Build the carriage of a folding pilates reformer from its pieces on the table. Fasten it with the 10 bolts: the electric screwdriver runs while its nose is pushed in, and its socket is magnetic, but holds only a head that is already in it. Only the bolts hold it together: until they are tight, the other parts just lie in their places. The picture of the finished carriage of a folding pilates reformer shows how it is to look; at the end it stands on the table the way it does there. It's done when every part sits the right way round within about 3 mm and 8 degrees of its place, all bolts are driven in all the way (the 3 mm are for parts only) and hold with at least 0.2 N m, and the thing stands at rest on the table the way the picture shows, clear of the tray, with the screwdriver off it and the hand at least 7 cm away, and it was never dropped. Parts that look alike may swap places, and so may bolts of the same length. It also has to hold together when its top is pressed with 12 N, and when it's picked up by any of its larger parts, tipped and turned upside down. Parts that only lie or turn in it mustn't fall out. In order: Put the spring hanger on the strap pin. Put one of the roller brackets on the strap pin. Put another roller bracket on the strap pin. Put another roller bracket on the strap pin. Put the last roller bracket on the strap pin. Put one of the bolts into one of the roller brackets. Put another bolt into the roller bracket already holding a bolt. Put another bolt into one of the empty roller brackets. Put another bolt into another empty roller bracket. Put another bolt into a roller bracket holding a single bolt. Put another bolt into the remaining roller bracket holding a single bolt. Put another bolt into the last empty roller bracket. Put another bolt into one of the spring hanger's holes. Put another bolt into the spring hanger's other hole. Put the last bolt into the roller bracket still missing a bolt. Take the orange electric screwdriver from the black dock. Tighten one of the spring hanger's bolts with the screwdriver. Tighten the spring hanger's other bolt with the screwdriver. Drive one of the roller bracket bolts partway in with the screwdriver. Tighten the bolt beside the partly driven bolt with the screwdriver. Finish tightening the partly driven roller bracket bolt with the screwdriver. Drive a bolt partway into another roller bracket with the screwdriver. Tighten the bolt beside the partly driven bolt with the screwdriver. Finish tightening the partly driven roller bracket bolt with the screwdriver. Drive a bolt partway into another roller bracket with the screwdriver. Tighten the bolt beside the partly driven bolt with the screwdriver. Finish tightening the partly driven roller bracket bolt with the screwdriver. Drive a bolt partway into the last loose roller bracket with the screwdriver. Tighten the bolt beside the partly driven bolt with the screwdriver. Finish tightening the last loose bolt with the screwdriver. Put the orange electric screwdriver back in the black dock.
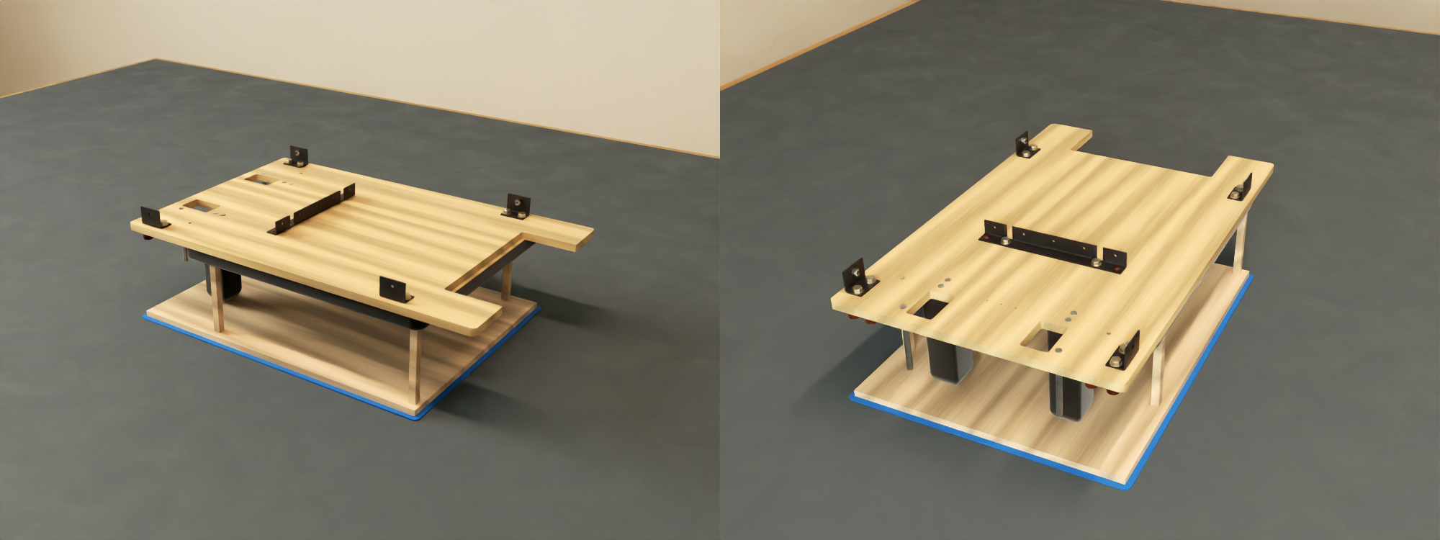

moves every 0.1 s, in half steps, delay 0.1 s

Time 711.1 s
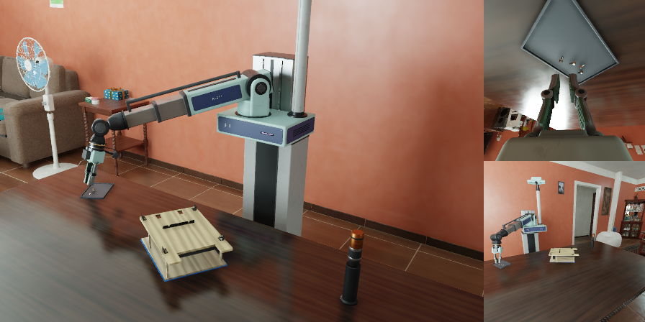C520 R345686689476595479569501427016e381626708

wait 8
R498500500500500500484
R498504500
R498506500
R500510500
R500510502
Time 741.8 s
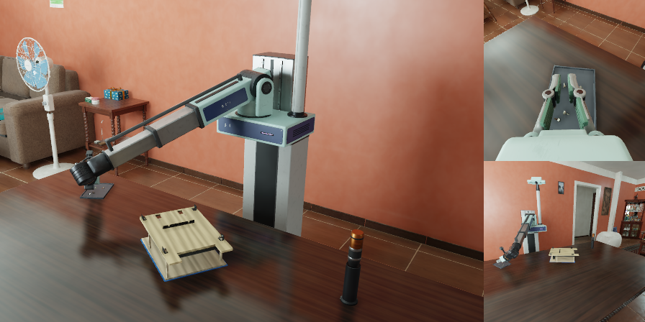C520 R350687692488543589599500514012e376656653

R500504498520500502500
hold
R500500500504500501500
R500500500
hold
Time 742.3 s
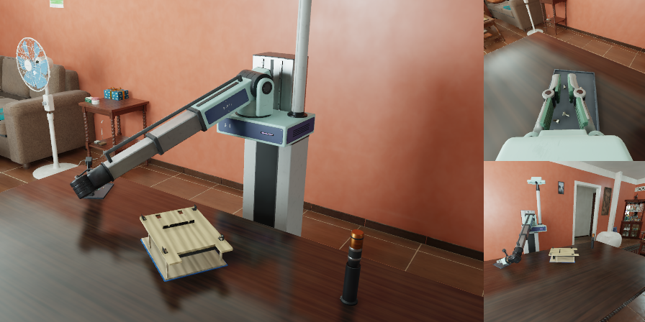C520 R350688692487532594599500514012e376661651

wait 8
R500502500
R500504502
R499508504
R499510506
R499512506500498500500
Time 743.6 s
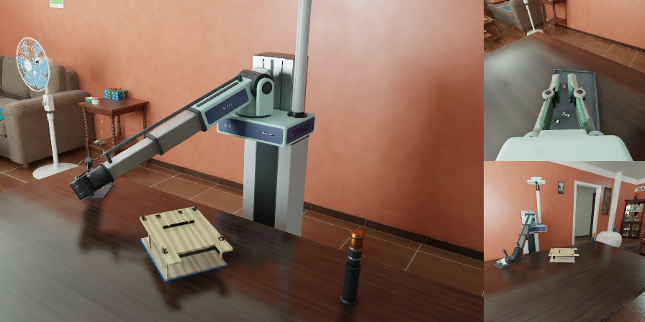C520 R350689692487532594599500513012e375662651

R499512506
R499512506
R499512506
R499512504
R499512504
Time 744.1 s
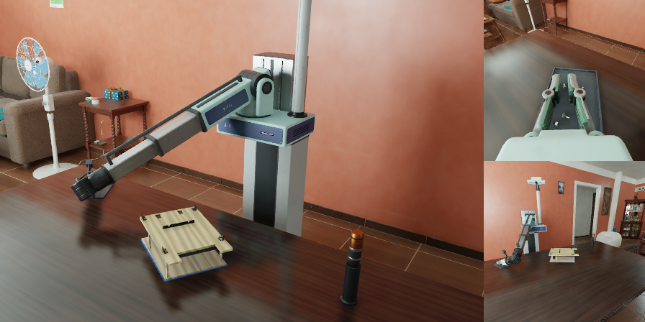C520 R350691693487532594599500514012e376664652

R500510502
R500508502
R500508500
R500508500
R500508500
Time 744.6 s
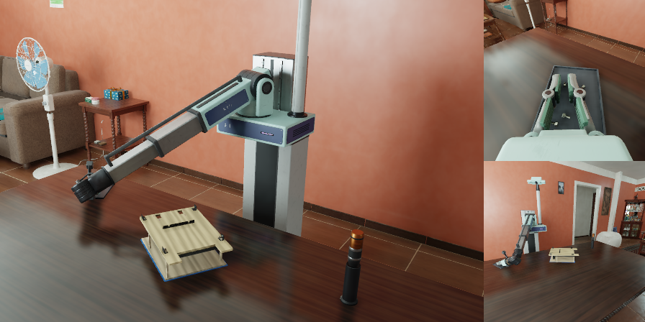C520 R349693693487532594599500514012e375665653

R500506500
R500500500
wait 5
R500500500500500500494
R500500500500500500494
R500500500500500500494
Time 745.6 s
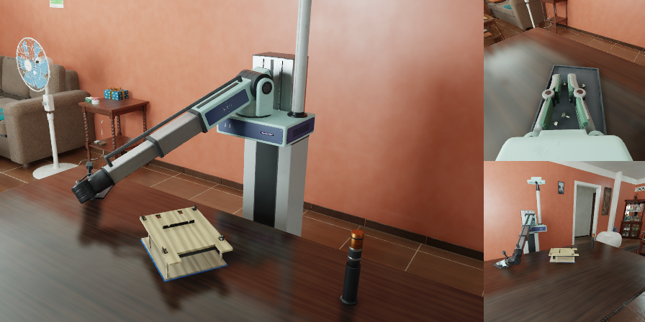C520 R349693693487532594599500514012e375666653

hold
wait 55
R500496500
R502492498498500498500
R510482492497498493500
R521474484492496488500
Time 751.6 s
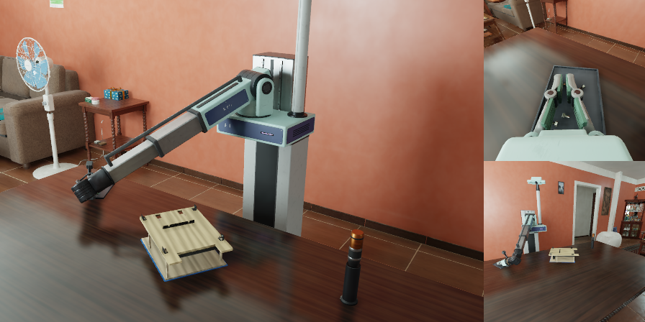C520 R350692693487533594599499515006e376664652

R542464471486492479500
R561458457479490470500
R578456442475486463500
R591460430473484458500
R593464428473482458500
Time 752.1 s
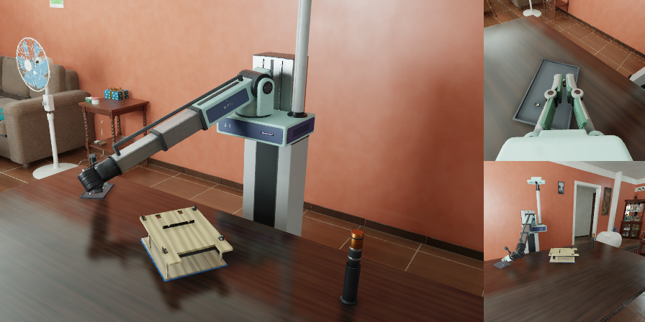C520 R362684684488547587595481523006e387650649

R591468428473482460500
R593468426473480462500
R596468423471478462500
R599468417471476462500
R602466415471474462500
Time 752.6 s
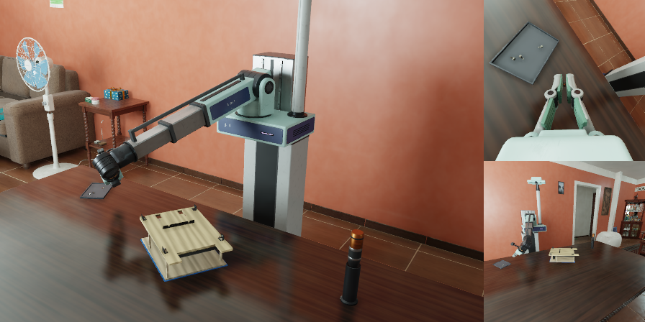C520 R381678670491565575583463542006e403634643

R602466413468472463500
R604468416468470465500
R603470418469470468500
R603474420471470470500
R605474420469468470500
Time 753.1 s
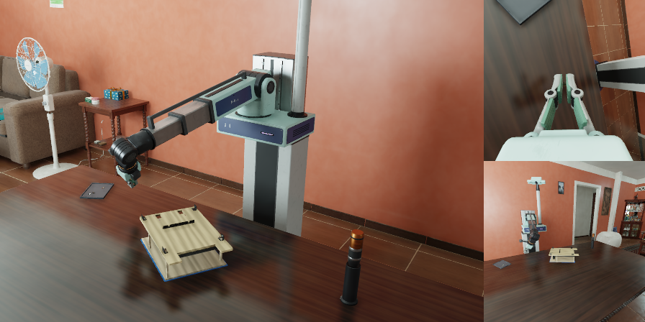C520 R402671653495581559562456565006e421621637

R607476419469468472500
R610476415466466473500
R610478413466464475500
R607480419468464478500
R602482424468464478500
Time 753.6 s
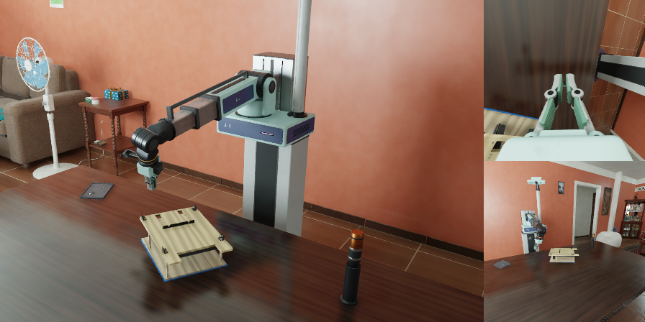C520 R424667637499592539536464586006e438611634

R602484424467464480500
R602486422467462481500
R605488420465458483500
R605492420462456485500
R595496427464458487500
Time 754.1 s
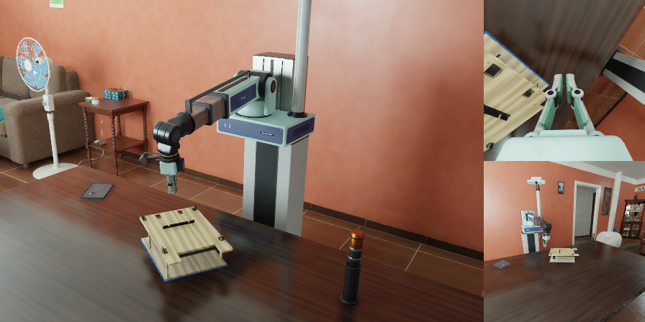C520 R442664623503598520509479597006e451606633

R579500438467464490500
R556504452473472493500
R539506467478478496500
R522504482
hold
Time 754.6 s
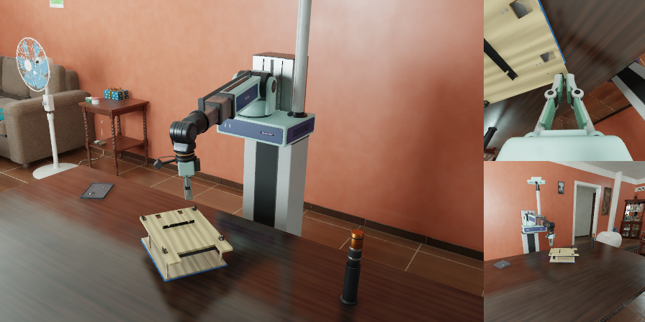C520 R456664612507600502486499599006e464605633

hold
hold
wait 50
R498510498
R498524498500500502500
R498534498499500504500
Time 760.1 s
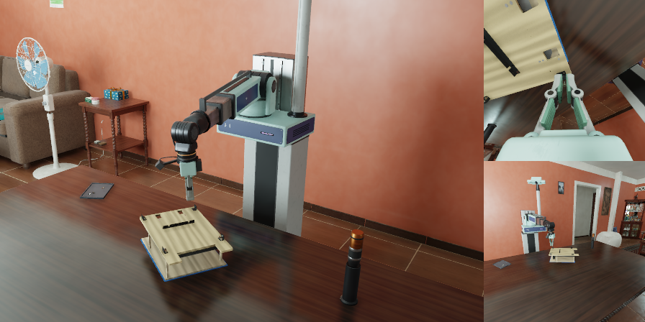C520 R457665612507600500485501599006e464606633

R500536498
R500528498
R502520500
R500512500
hold
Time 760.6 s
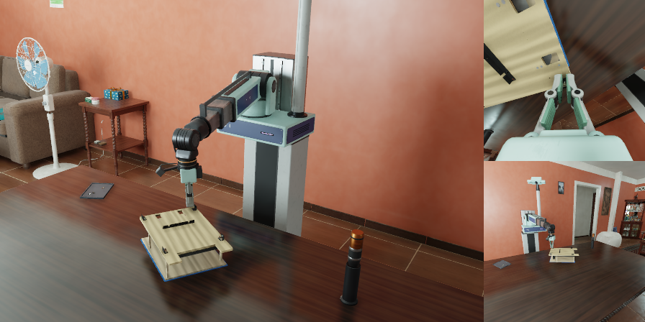C520 R457671611505600500485501599006e465610633

R500502500
hold
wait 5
R500502500502500502500
R502504500
hold
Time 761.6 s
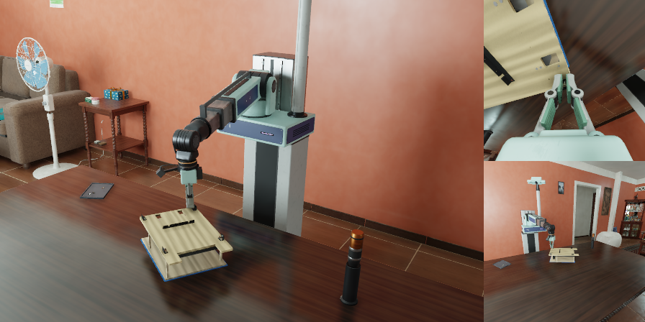C520 R457672611505600500485500599006e465611633

R500504500
R500504500
R500504500
R500504500
R500504500
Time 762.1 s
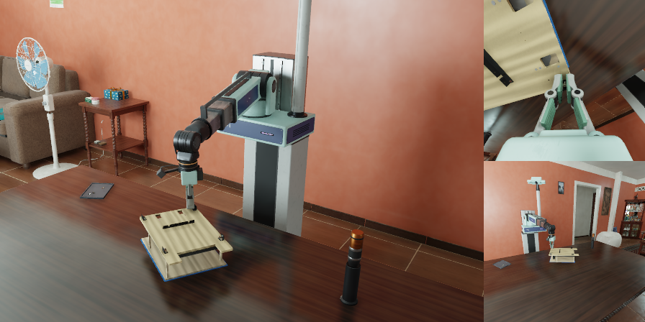C520 R457672611504600501485500599006e465612633

R500504500500500498500
R500504500501500496500
R500504500
R500504500
R500504500
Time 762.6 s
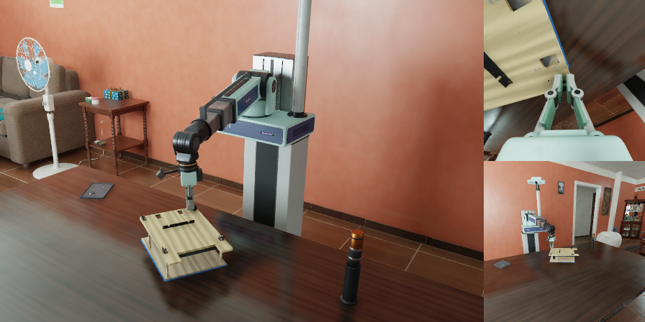C520 R457673611506600501485500599006e464612633

R500504500
hold
hold
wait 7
R500504500500500500505
hold
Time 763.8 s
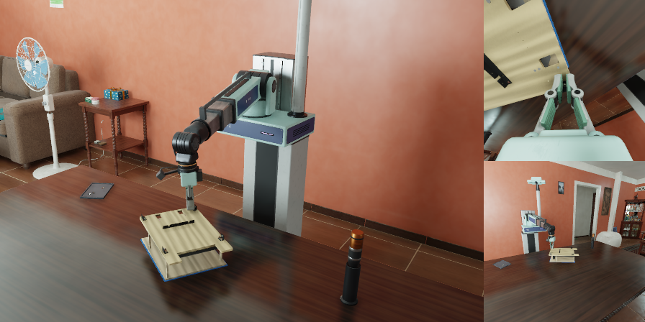C520 R457673611506600501485500599006e464613633

hold
hold
R500502498
R500498498
R500492498
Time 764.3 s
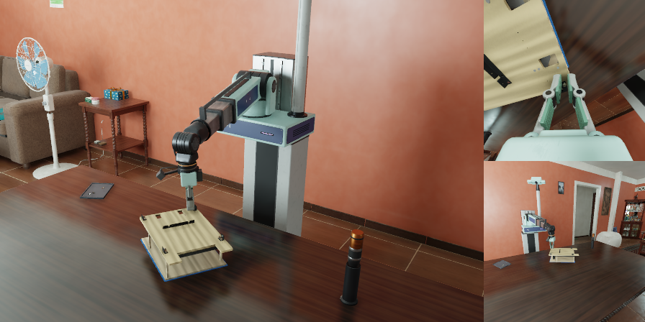C520 R457674612506600501485500599011e464613633

R500476500
R500460500
R500456500
R500460500
R500474500
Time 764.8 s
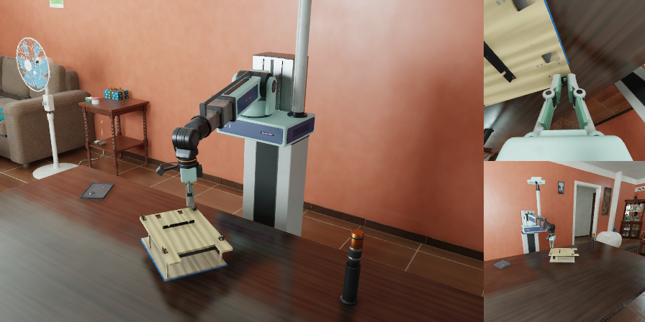C520 R457668611506600501485500599011e464607633

hold
hold
hold
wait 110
R498500502500502500500
R495498505496508497500
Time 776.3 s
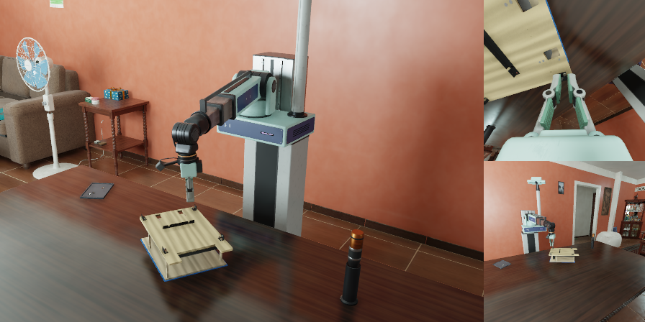C520 R457665611506600501485500599011e464606633

R490496510493520495500
R483494517488536490500
R473492525485550485500
R461494535483564481500
R453496542482574476500
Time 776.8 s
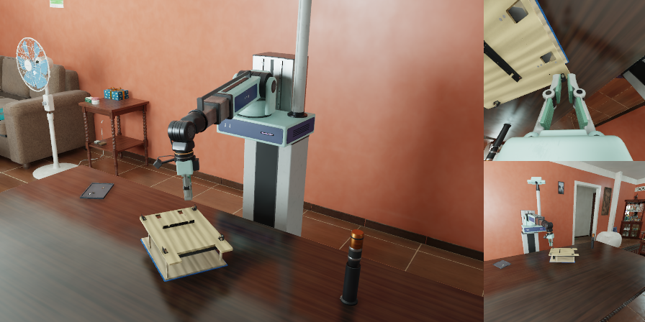C520 R454664614512599493505507600011e458605641

R448498547481580472500
R446500551481582470500
R443504552484584468500
R443506554486584467500
R442508556486584467500
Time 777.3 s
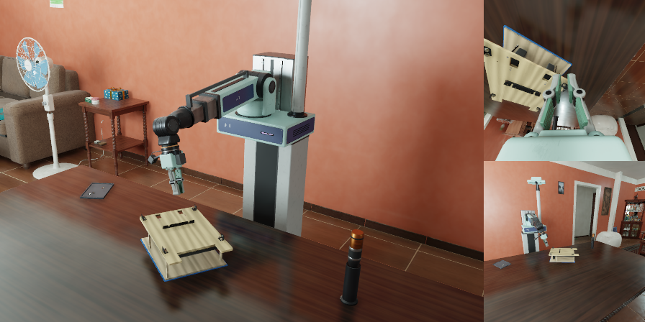C520 R444665624521594472559511580011e446608661

R442508556486582465500
R442508556487582463500
R443510554487580461500
R443510554487580459500
R443510552487580459500
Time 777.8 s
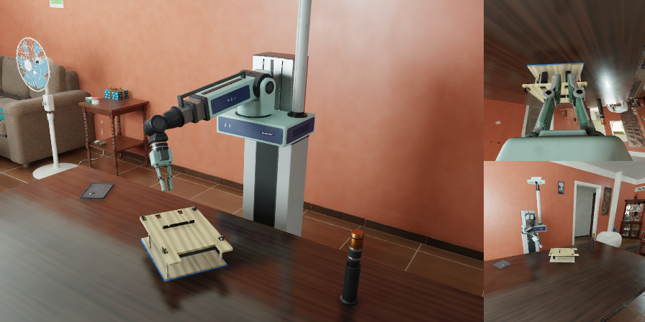C520 R433666633522585453592498539011e438612676

R443510554488580457500
R443512552486580457500
R443512552484578454500
R443514552485578452500
R443514552483576450500
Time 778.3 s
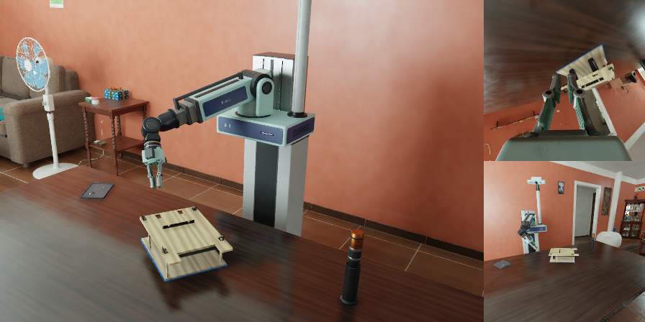C520 R421669645514573433592466483011e432621697

R441514554483576450500
R440514558479578447500
R437514561478580445500
R438514559478578445500
R438516557476574445500
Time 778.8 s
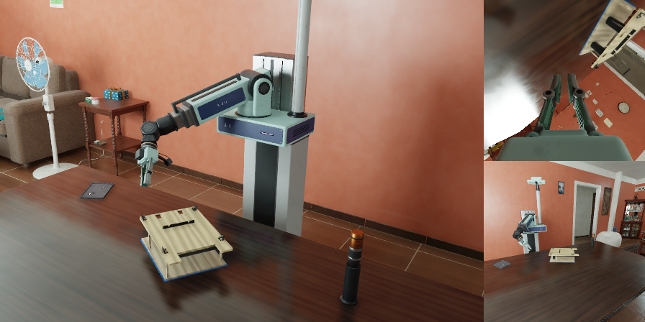C520 R409671655499561421553433448011e430629712

R441516556476570445500
R442516556474570446500
R440516558472568446500
R440516558468568445500
R440516558466566445500
